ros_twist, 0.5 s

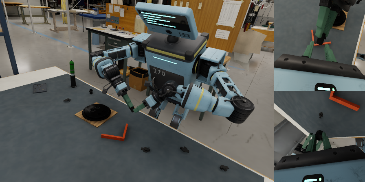R 480 5 965, 0 71 -70, -50 -61 -62, 21. L 472 51 960, 29 -62 -73, -96 -23 -19, 37. Base. Camera 1098 475 1466, -72 -51 -47, -61 78 10

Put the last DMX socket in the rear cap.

right_twist: {linear: {x: 0.008, y: -0.072, z: -0.025}, angular: {x: -0.22, y: -0.31, z: 0.31}}
right_gripper: {position: 0.000}
left_twist: {linear: {x: -0.021, y: 0.180, z: 0.073}, angular: {x: 0.34, y: 0.56, z: 0.52}}
left_gripper: {position: 0.037}
cmd_vel: {linear: {x: 0.000, y: 0.000}, angular: {z: 0.000}}
